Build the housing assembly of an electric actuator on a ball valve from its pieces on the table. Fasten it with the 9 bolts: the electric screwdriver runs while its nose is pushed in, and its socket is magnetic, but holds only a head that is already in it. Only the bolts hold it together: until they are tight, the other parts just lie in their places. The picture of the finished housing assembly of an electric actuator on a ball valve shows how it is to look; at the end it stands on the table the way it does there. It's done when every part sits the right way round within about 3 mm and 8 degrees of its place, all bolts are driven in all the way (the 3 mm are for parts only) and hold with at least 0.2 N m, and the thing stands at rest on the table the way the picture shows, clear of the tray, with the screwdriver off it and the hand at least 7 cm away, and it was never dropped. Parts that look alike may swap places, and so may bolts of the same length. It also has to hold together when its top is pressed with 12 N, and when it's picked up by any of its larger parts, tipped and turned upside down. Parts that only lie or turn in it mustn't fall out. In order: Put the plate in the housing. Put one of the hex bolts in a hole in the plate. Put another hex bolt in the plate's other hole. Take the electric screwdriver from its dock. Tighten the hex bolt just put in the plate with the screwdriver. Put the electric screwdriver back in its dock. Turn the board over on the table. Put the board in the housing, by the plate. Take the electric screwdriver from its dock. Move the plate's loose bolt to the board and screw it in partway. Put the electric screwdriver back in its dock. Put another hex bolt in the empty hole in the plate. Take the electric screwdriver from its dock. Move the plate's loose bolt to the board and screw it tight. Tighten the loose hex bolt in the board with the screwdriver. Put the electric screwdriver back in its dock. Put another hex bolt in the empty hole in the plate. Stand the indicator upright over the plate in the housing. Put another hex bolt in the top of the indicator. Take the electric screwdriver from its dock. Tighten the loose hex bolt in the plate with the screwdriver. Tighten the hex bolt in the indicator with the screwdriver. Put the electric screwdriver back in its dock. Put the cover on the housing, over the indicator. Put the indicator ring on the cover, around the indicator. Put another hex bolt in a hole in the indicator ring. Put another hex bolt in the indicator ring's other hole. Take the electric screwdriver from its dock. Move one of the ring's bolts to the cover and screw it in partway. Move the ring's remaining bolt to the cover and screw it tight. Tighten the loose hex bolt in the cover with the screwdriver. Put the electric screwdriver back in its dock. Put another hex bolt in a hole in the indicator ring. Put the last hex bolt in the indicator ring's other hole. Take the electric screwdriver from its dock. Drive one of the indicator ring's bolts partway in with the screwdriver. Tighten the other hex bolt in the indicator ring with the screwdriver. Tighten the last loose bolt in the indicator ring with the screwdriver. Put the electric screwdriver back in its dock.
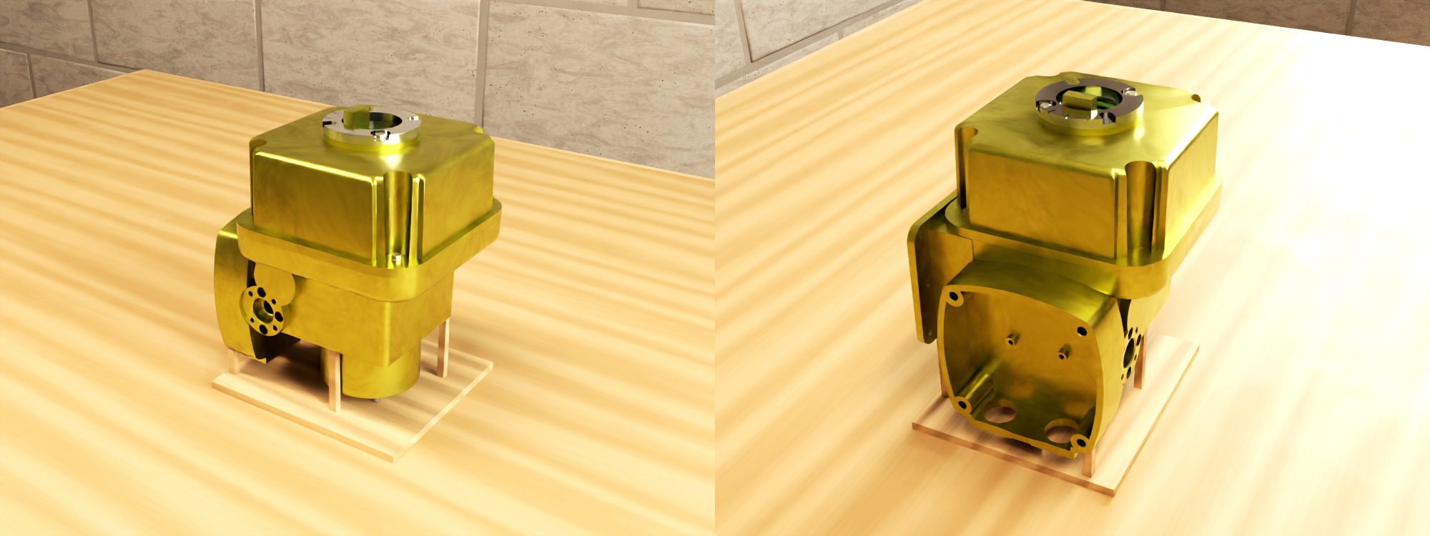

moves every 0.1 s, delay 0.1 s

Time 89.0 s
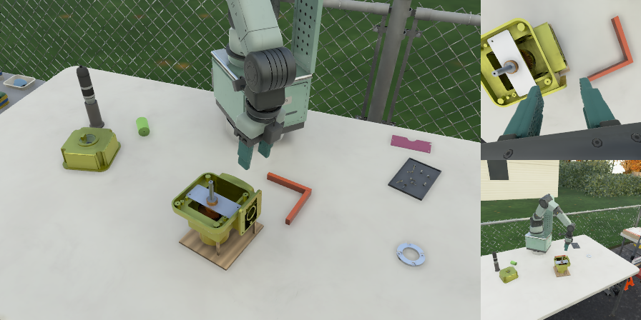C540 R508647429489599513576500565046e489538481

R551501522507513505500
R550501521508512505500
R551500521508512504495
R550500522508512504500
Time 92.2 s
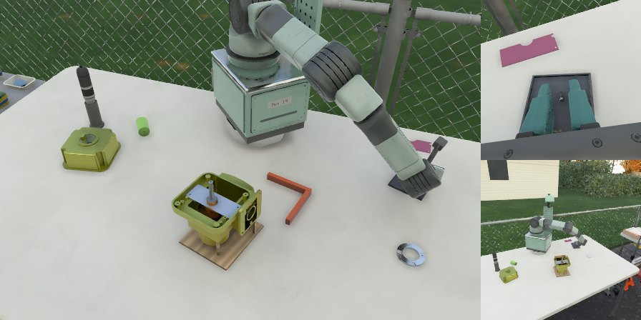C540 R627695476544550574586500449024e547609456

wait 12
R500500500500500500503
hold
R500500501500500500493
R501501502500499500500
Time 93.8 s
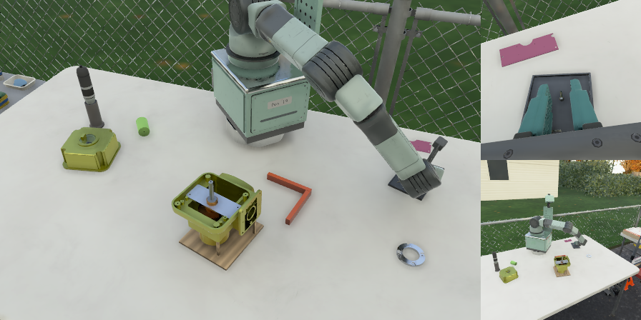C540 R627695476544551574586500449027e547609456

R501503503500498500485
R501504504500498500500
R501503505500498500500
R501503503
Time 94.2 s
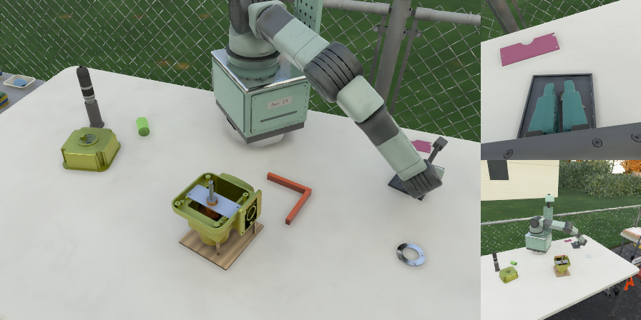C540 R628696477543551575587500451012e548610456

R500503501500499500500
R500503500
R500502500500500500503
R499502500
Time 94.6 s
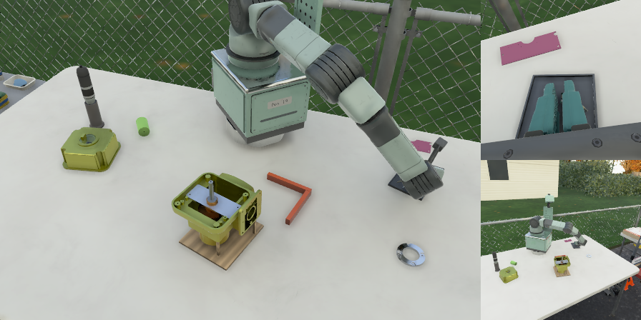C540 R628697477541550576588500452012e549611457

R499502500
R500503500500500500496
R501503500
R500503500
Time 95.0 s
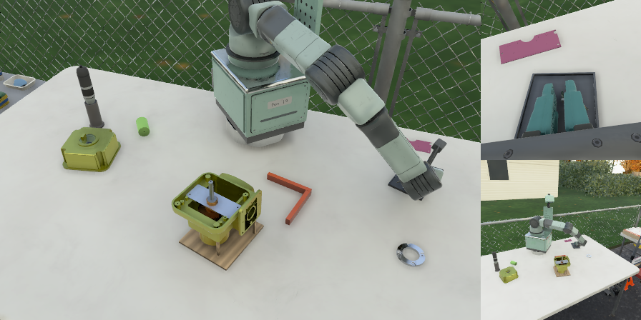C540 R628698477541550576588500452015e549612457

R499500500
R499500501
R500500501
hold
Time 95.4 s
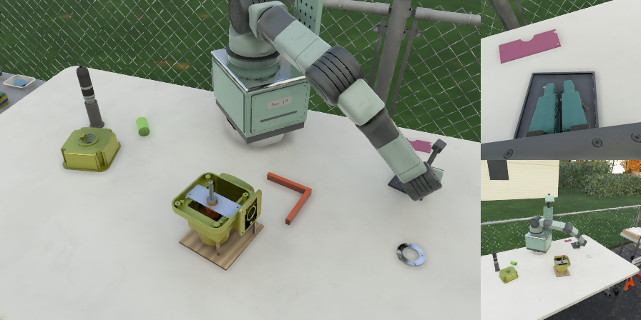C540 R628698477541550576588500452011e549612457

hold
hold
hold
R500500500500500500489
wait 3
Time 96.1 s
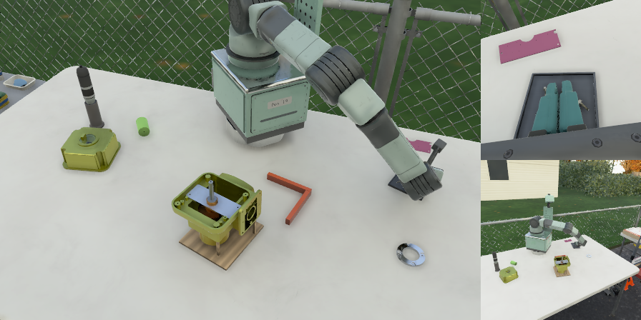C540 R628698478541550576588500452006e549612457

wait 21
R500495500
R500489500
R497479499498497501500
R491469497496493502500
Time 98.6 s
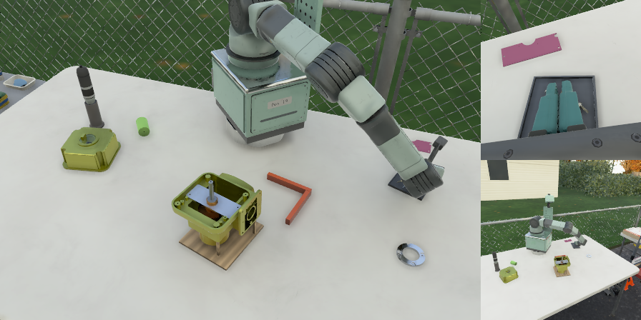C540 R628695478541551576588500452006e549610457

R485459495493490503500
R479452492492488504500
R477451491491486504500
R478453490491486503500
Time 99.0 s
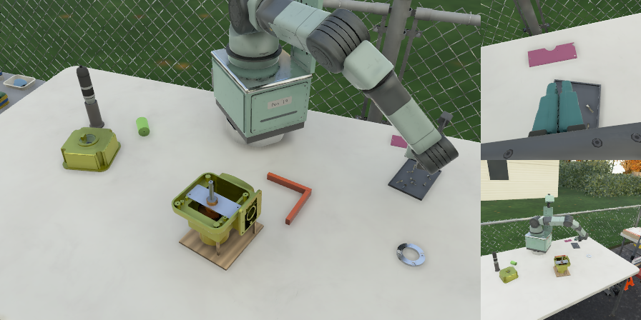C540 R621677475528560575594500465006e548592458

R478458490491486503500
R474464487490486503500
R467472484490486502500
R461480481490487501500
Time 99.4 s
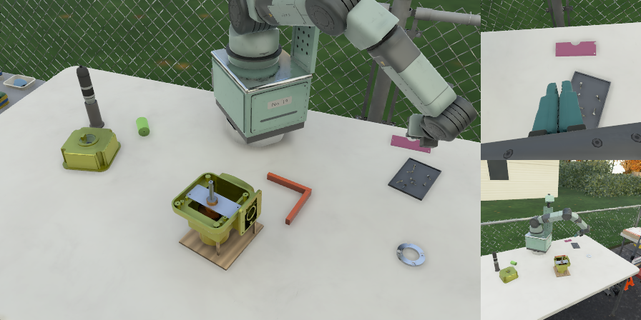C540 R610661470511571569599500485006e547574462

R455488479491487501500
R450495478490486501500
R449501477490486500500
R449502476490486499500
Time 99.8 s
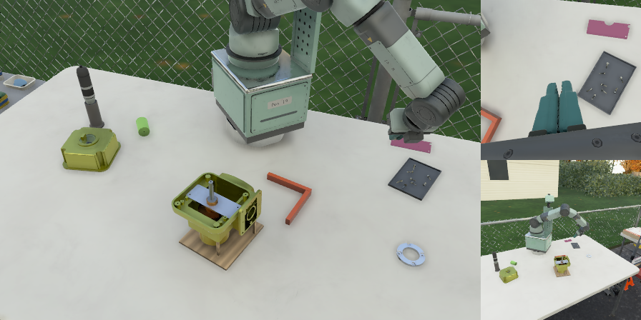C540 R591657462498581559600500504006e539563464

R451502476490487499500
R450501476490487499500
R450501475490487498500
R447501475490486498500
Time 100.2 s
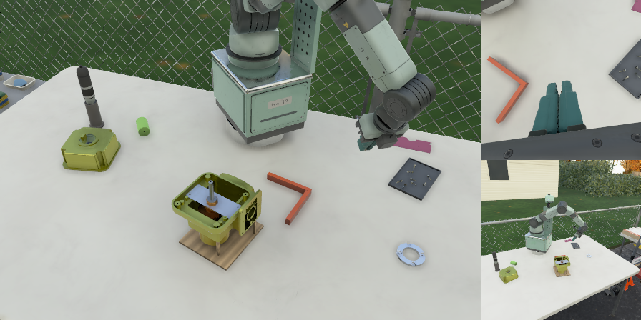C540 R570657452489588546597500523006e530555466

R447501475491486497500
R449501476491487497500
R450501476491487496500
R452501476491487496500
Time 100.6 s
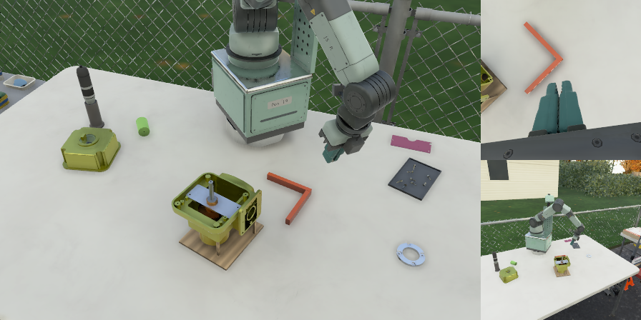C540 R548658441486594531591500542006e518548469

R451501474491487495500
R452501474491487495500
R452501474492486494500
R453501474492486494500
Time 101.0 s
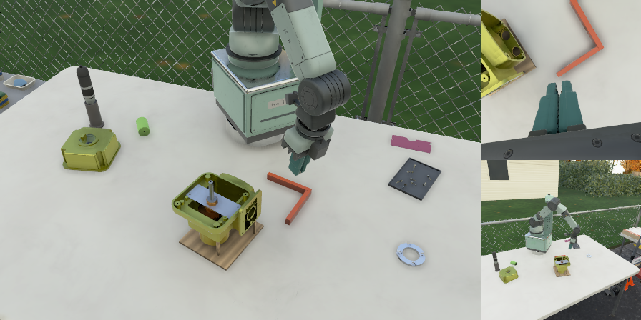C540 R527658431489598516581499558006e506544471

R452500475492487494500
R450500475492487493500
R453500477493488493500
R458500480494489494500
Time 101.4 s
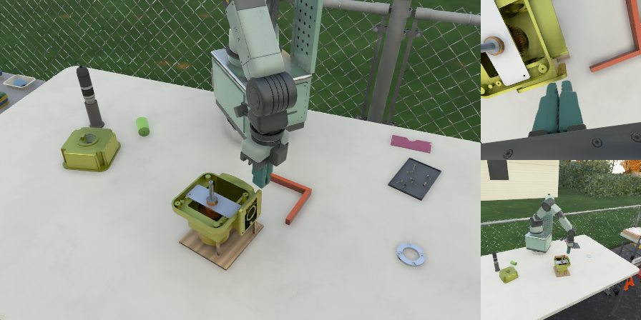C540 R507659420497600504568499573006e491544474

R467506485495490495500
R480515491496492495500
R491519495
R497516498499498499500
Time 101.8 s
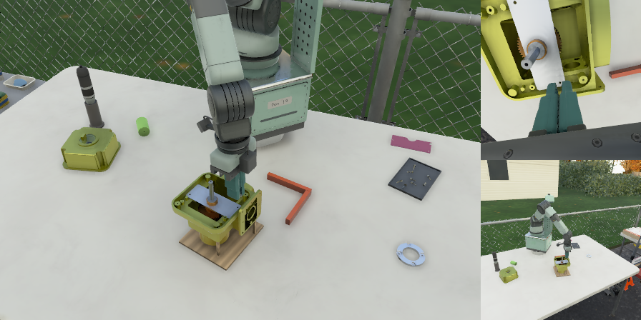C540 R495662415504600498558499582006e478548475

R500510500
hold
hold
hold
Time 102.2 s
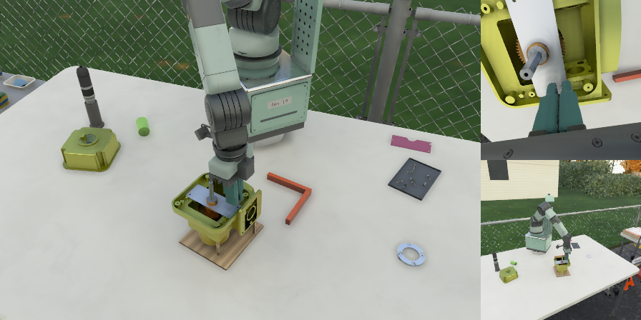C540 R495666415504600497557500582006e476551473

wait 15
R500502500
R499504500
hold
R500502500
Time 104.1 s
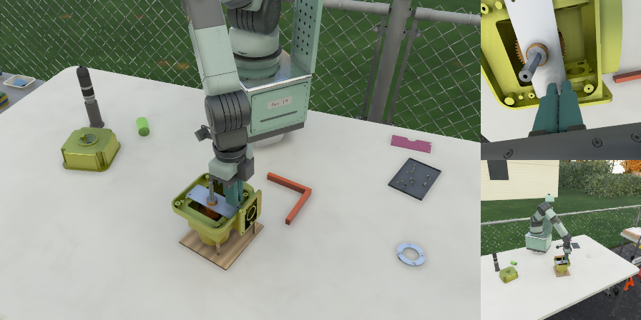C540 R494667415504600497557500582006e476551473

hold
hold
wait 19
R500502500
R500503500
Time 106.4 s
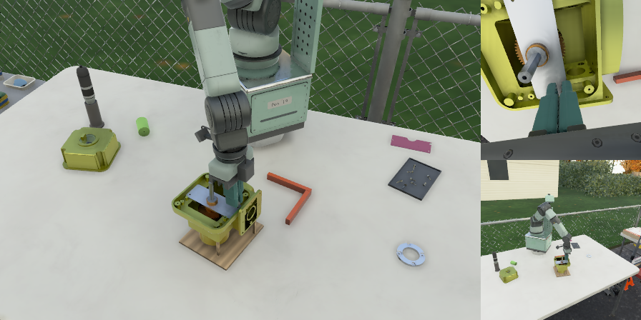C540 R495667415504600497557500582006e476551473

R499503501
R499502501
hold
R500502500
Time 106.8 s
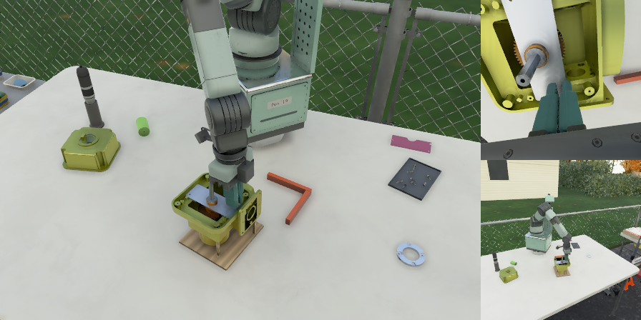C540 R495668415505600497557500582006e476552472

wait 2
R500501500
hold
R501501499
hold
R500502500499500498500
R500502500497500496500
R500501500496500495500
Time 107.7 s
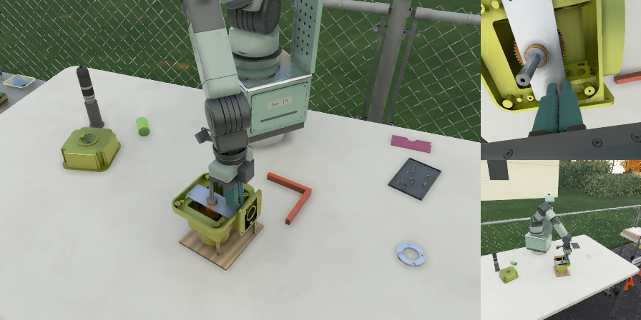C540 R495668415505600497557500582006e476552473

R500501500497500496500
R500501500497500496500
R500501500497501496500
hold
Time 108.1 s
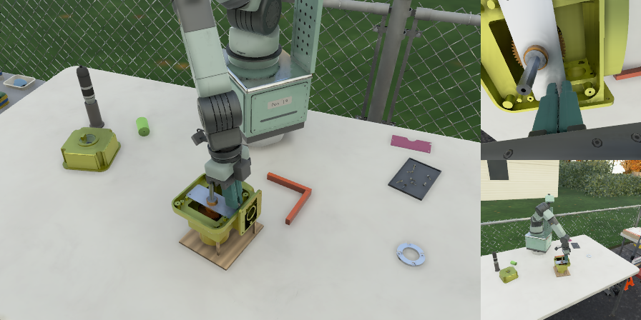C540 R494668415512599492557500582006e471552475

R500500500500500499500
hold
hold
hold
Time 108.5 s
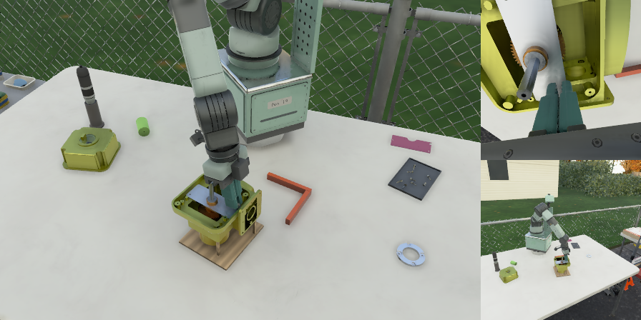C540 R494669415514599491558500582006e470552475

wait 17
R500500500500500500514
R500500500500500500504
hold
hold
hold
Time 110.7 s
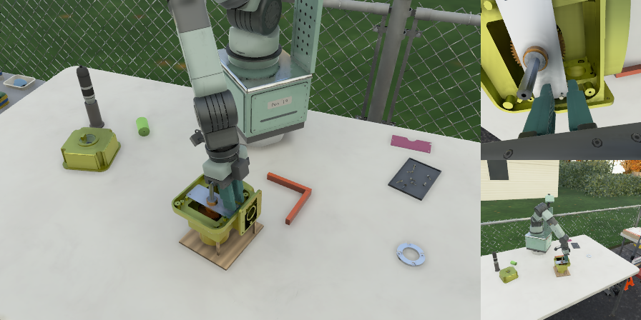C540 R494669415514599491558500582020e470552475

hold
hold
hold
hold
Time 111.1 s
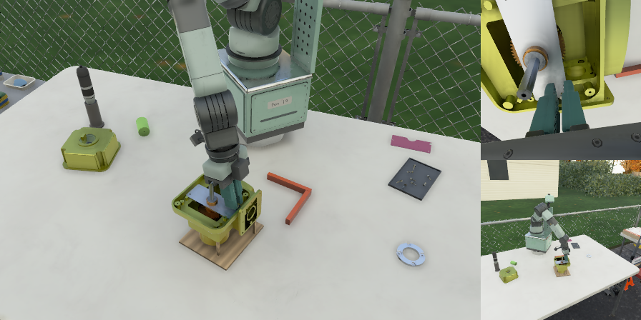C540 R494669415514599491558500582010e470552475

hold
hold
hold
hold
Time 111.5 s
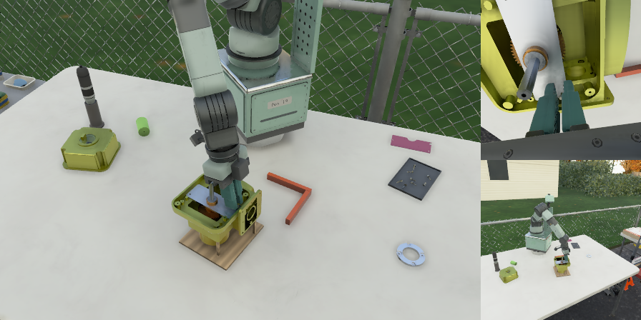C540 R494669415514599491558500582010e470552475

hold
hold
hold
hold
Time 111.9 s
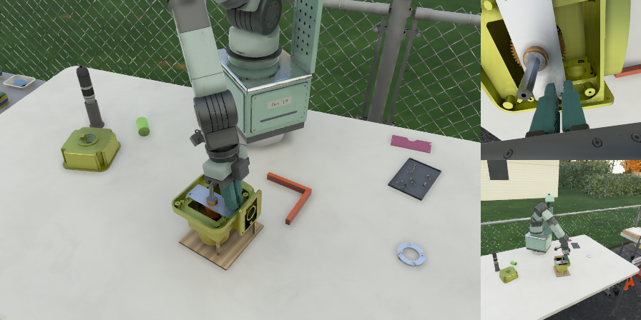C540 R494669415514599491558500582010e470552475

hold
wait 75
R500497500
R500493500
R502486501
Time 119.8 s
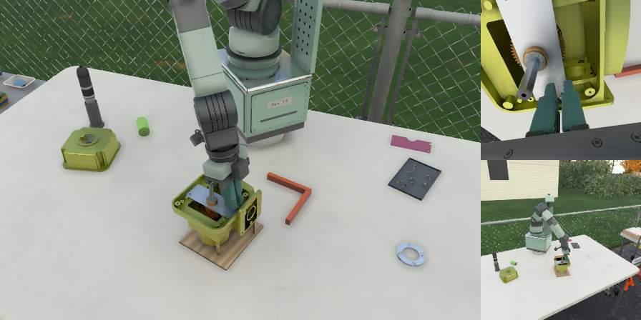C540 R494668415514599491558500582010e470552476

R507477503
R519478508500500501505
R534487516501501501500
R546497522501501501500
